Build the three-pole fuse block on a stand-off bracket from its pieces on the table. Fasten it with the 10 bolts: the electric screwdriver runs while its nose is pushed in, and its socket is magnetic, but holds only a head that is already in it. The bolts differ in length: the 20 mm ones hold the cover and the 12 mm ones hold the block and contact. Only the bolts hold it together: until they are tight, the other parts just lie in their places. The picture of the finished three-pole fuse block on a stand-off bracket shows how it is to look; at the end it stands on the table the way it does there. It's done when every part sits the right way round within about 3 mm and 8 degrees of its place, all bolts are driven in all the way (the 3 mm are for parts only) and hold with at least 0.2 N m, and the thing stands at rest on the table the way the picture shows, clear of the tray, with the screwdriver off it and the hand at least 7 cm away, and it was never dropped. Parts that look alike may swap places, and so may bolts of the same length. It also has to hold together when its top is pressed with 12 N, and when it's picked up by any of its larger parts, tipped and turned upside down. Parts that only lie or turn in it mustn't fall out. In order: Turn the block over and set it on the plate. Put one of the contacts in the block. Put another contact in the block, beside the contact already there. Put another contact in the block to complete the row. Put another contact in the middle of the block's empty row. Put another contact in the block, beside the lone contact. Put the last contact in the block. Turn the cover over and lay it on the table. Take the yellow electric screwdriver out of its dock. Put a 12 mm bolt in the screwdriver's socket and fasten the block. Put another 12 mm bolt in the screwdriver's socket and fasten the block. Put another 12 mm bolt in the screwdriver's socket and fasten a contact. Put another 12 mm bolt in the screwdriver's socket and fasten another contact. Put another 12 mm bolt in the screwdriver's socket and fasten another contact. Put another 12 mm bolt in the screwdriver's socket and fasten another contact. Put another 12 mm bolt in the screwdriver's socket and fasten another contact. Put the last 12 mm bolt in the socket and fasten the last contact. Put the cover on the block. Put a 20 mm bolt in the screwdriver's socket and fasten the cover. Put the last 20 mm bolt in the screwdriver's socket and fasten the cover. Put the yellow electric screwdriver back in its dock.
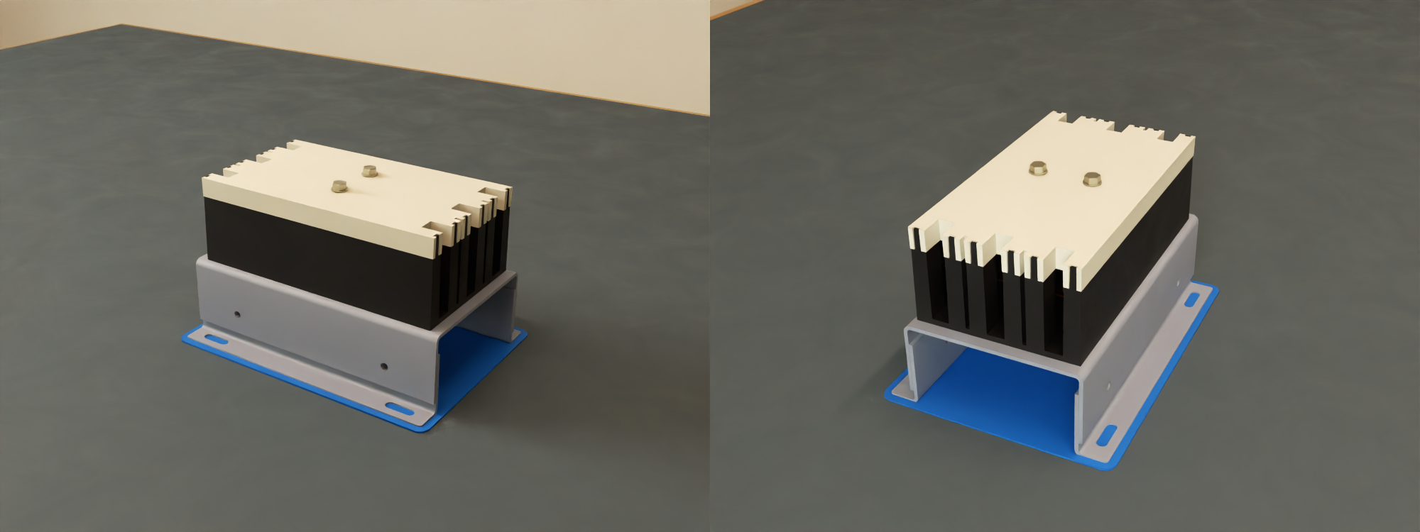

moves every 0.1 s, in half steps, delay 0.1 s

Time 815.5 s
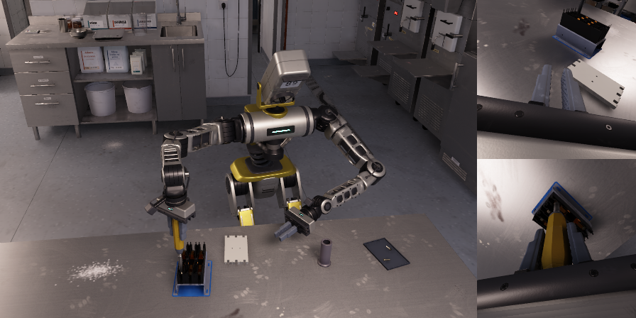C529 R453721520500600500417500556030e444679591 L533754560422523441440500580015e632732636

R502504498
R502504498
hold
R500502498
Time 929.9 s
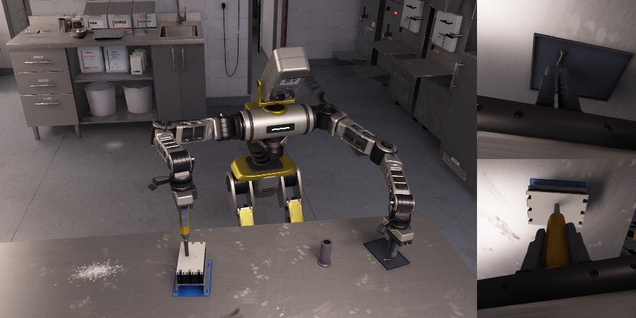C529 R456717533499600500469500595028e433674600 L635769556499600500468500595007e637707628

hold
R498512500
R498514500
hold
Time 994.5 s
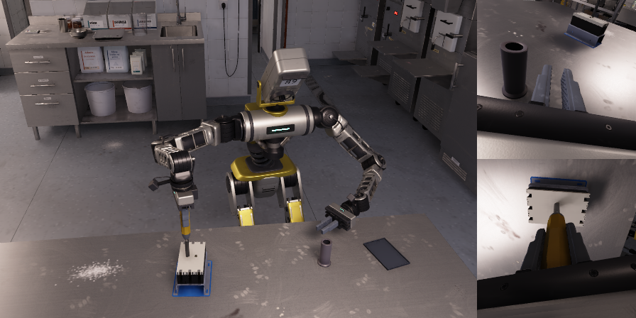C529 R456717533499600499469500595028e434688597 L571754571421514441440500580015e643742670

R501504496
R498498500
R501498496
hold
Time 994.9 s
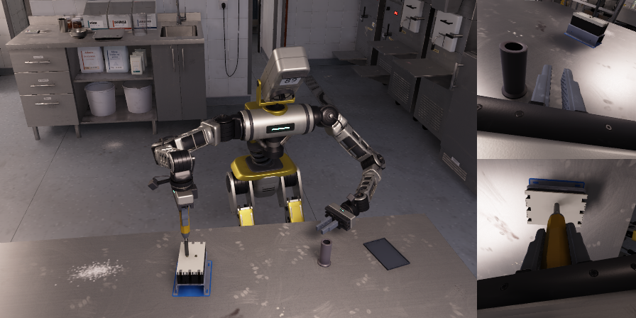C529 R456716533500600500469500595028e434688596 L571755571421514441440500580015e643742670

hold
hold
hold
R500506500
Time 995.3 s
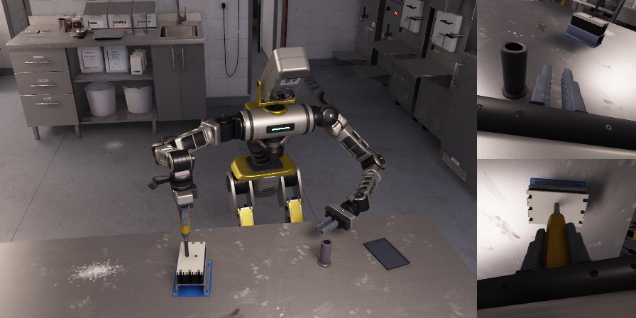C529 R456716533500600499469500595028e434688596 L571755571421515441440500580015e643742670

R500508500
R500510500
R498510500
R498510500
R500512500
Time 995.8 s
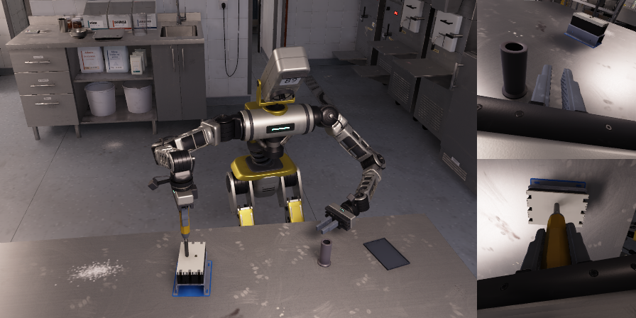C529 R456717533499600500469500595028e434689596 L571754571421515441440500580015e643742670

hold
hold
R501510496
hold
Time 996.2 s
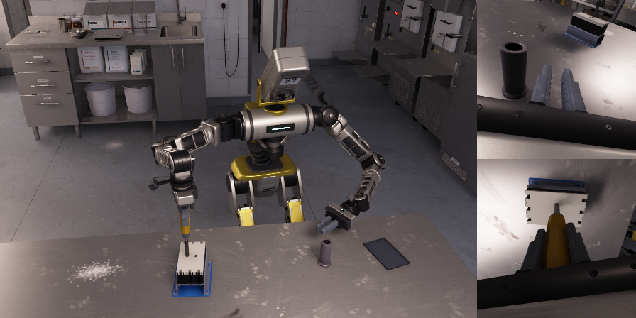C529 R456717533499600499469501595028e434689597 L571755571421514441440500580015e643742670

R500512498
hold
R500514502
R501512496
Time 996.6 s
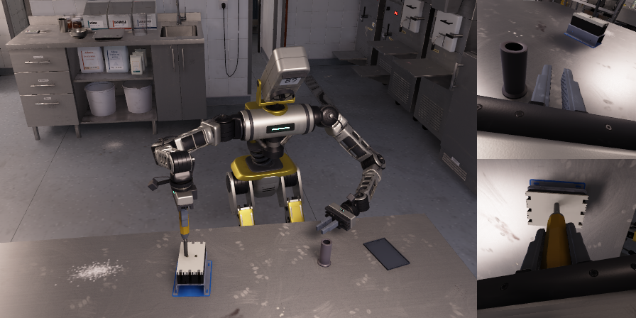C529 R456717533500600500469500595028e434689597 L571754571421514441440500580015e643742670

hold
hold
hold
hold
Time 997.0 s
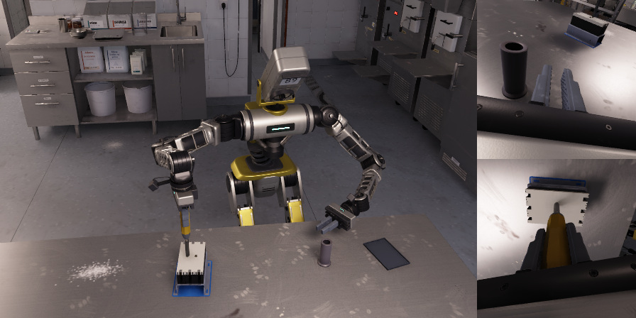C529 R456717533499600499469500595028e434689596 L571755571421514441440500580015e643742670

hold
hold
hold
hold
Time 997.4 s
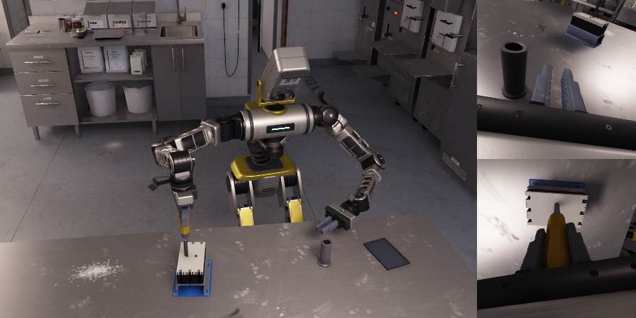C529 R456717533500600500469500595028e434689597 L571754571421514441440500580015e643742670

hold
hold
hold
hold
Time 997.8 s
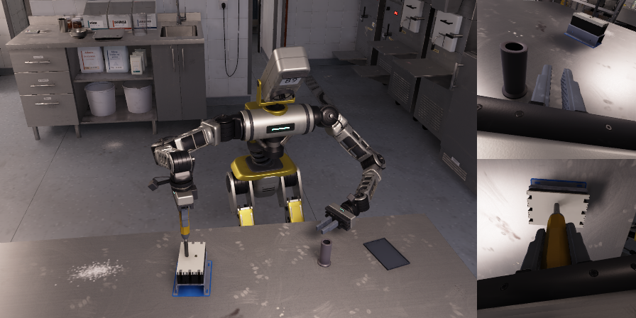C529 R456717533498600500469500595028e434689596 L571754571421514441440500580015e643742670

hold
hold
hold
hold
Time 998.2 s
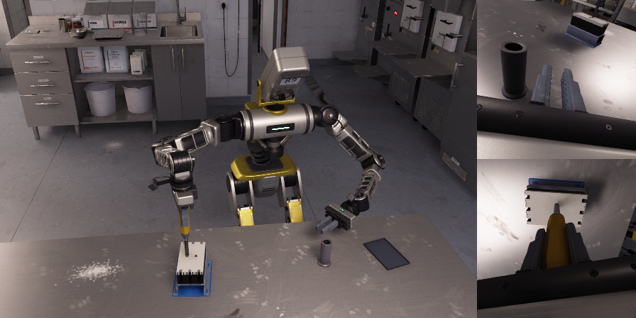C529 R456717533500600499469501595028e434689596 L571754571421514441440500580015e643742670

hold
hold
hold
R503514496
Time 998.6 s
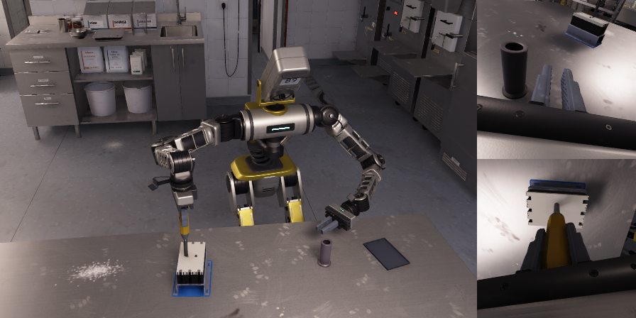C529 R456717533499600500469500595028e434689596 L571754571421514441440500580015e643742670

R498512500
hold
hold
R498514500
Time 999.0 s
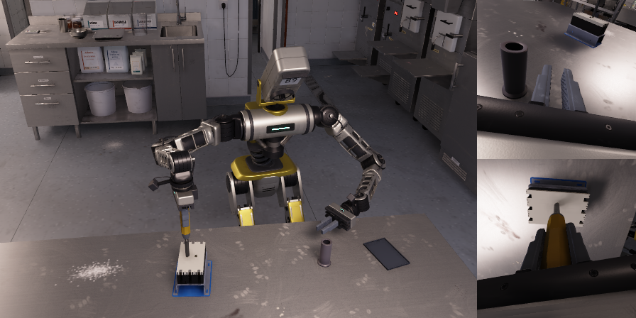C529 R456717533499600500469500595028e434689596 L571755571421514441440500580015e643742670

R496512497
hold
hold
R496512501
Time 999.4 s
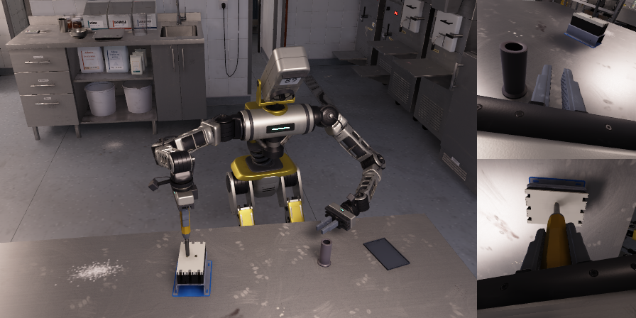C529 R456717533499600499469500595028e434689596 L571755571421514441440500580015e643742670

hold
hold
hold
R498514498
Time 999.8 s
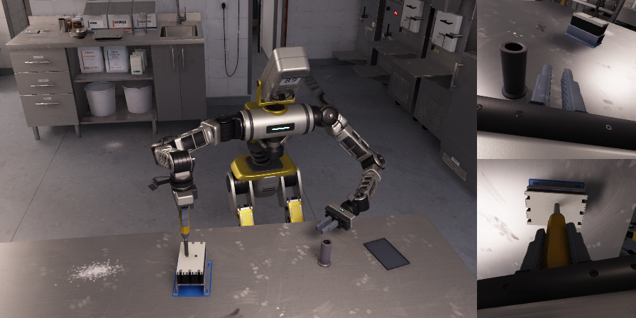C529 R456717533499600499469501595028e434689597 L571755571421514441440500580015e643742670

R502512500
R499514496
hold
R503508496
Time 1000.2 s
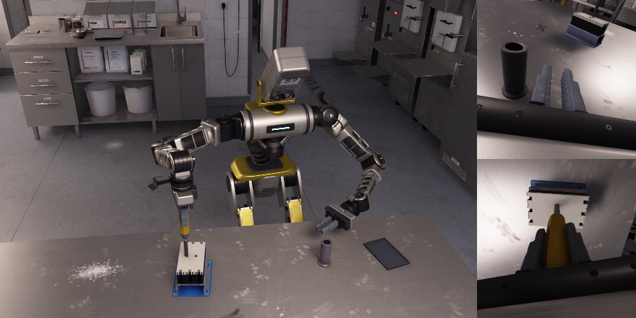C529 R456717533499600500469500595028e434689597 L571754571421514441440500580015e643742670

R498496500
R504480501
R505472497e502478500
R504466501 Le502498498
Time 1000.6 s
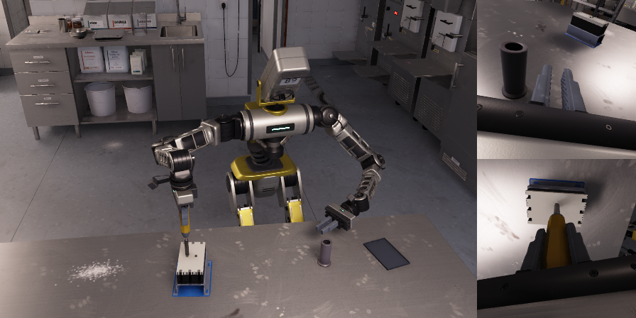C529 R456715533499600500469500595028e435687596 L571755571421515441440500580015e643741670

R502470500498500498500e502474502
R502482498
R502482500
R502492502e500490502
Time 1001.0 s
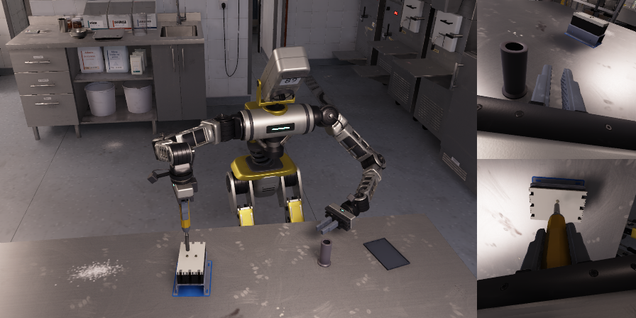C529 R457709533500600499469501595028e435683596 L571754571421515441440500580015e643741670

hold
hold
hold
hold
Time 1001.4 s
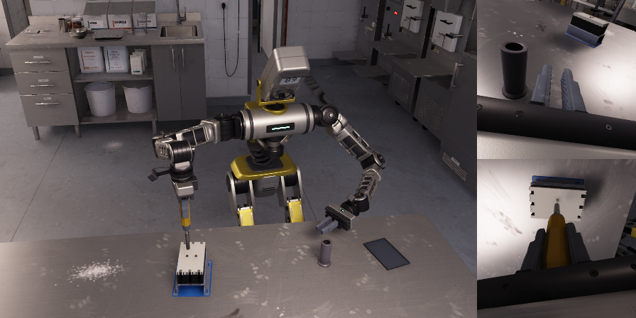C529 R457709533500600499469501595028e435682596 L571755571421515441440500580015e643741670

R500498500
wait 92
R498504500
R496512499
R494520499
R494520499
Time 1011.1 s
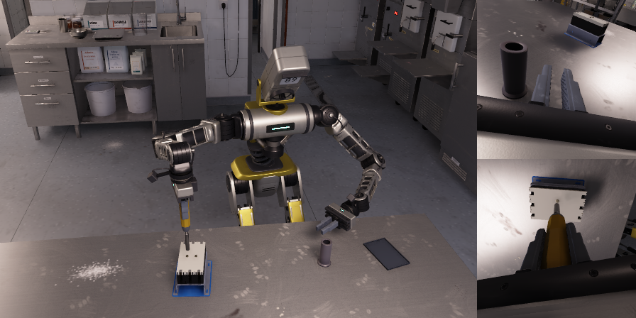C529 R456711533500600499469501595028e434683597 L571755571421515441440500580015e643741670

R496518501
R498512502
R500506500
R500502500
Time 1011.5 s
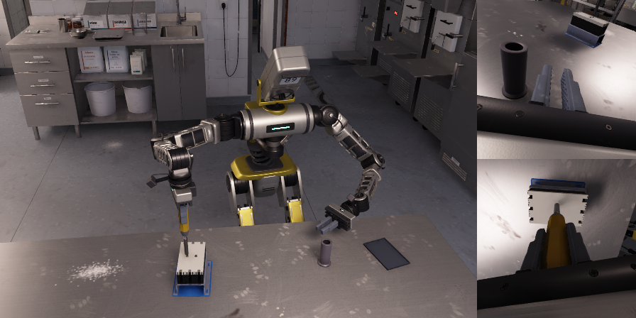C529 R455715533500600499469501595028e433684597 L571755571421515441440500580015e643741670

R500502500
R500502502
R500502502
hold
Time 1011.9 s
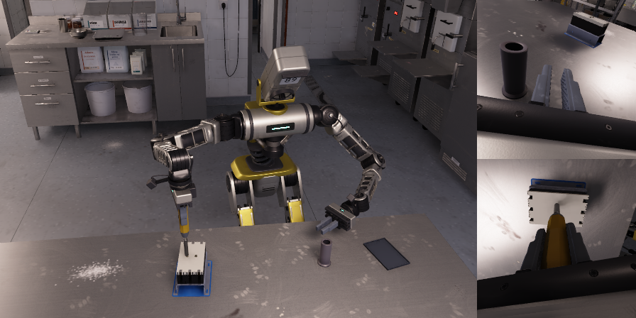C529 R455716533500600499469501595028e433685598 L571755571421515441440500580015e643741670

R500500500
R500500500
R500500500
R500500500
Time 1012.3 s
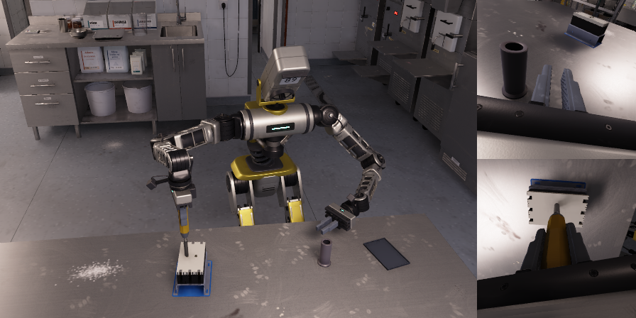C529 R455716533500600499469501595028e433685598 L571755571421515441440500580015e643741670

hold
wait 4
R500496500
R500494502
R500492502
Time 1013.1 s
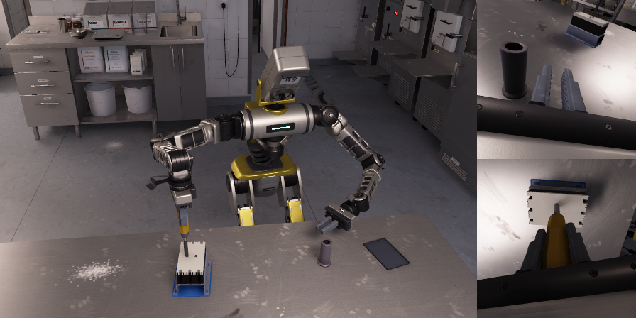C529 R455716533500600499469501595028e433685598 L571755571421515441440500580015e643741670

R502494500
hold
hold
R500500500
hold
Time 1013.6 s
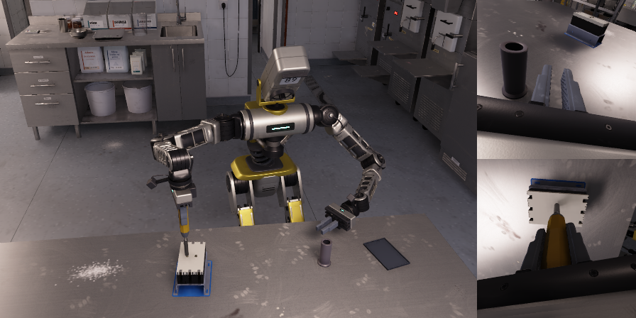C529 R455715533500600499469501595028e433685597 L571755571421515441440500580015e643741670

R498500502
R498500502
R500502500
hold
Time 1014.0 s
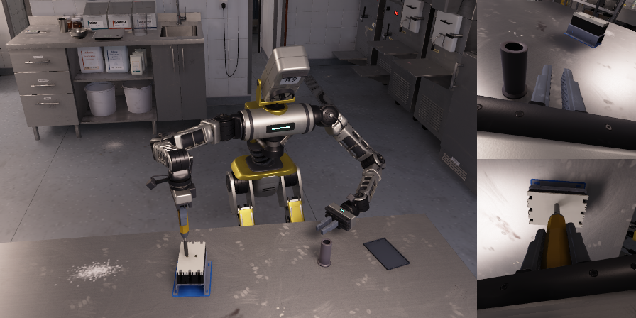C529 R455716533500600499469501595028e433685598 L571755571421515441440500580015e643741670

hold
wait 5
R500496500
R500494500
hold
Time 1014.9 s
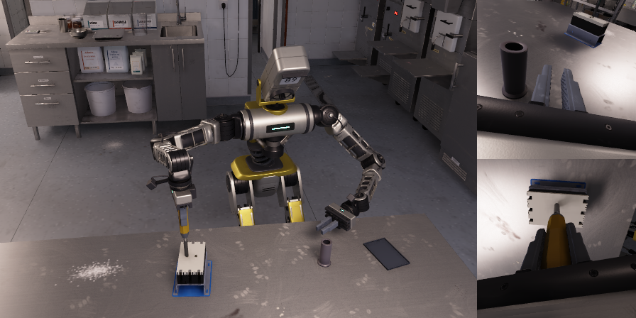C529 R455716533500600499469501595028e433685598 L571755571421515441440500580015e643741670

R502494502
hold
hold
R500500500
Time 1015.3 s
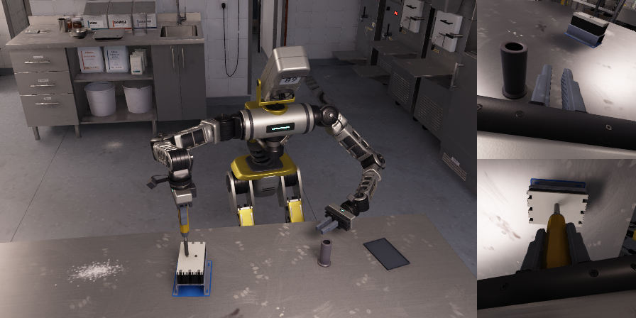C529 R455715533500600499469501595028e433685598 L571755571421515441440500580015e643741670

hold
R500500500
R500500500
R500502500
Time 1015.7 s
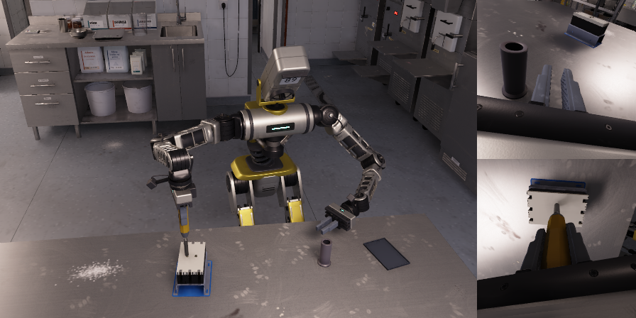C529 R455716533500600499469501595028e433685598 L571755571421515441440500580015e643741670

hold
hold
R500498500
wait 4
R500496500
R500494500
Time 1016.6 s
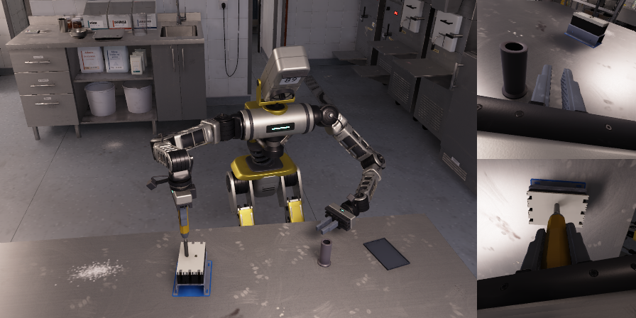C529 R455716533500600499469501595028e433685598 L571755571421515441440500580015e643741670

R502494502
R502494502
hold
R500498500
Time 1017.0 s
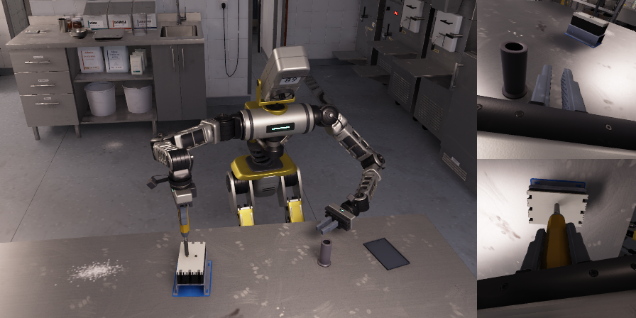C529 R455715533500600499469501595028e433685598 L571755571421515441440500580015e643741670

R500500500
hold
R500500500
R500502500
hold
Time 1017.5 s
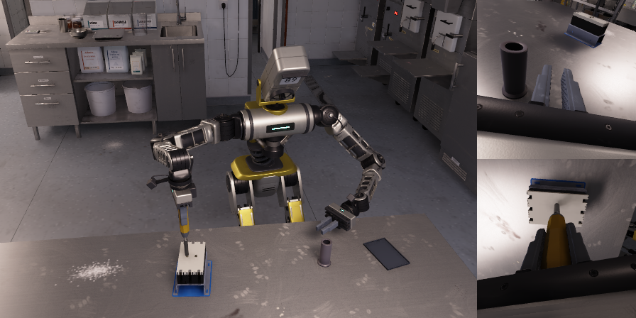C529 R455716533500600499469501595028e433685598 L571755571421515441440500580015e643741670

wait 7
R500502500
R500508500
R500512500
R500514500
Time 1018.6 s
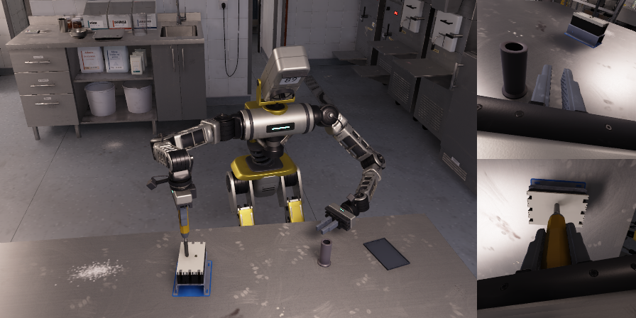C529 R455716533500600499469501595028e433685598 L571755571421515441440500580015e643741670

R500512500
R500512500
hold
R498512500
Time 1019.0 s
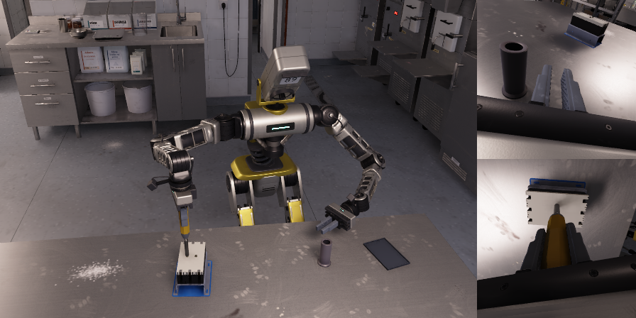C529 R456717533500600499469501595028e432686598 L571755571421514441440500580015e643741670

R498512498
hold
R498512500
R498512500
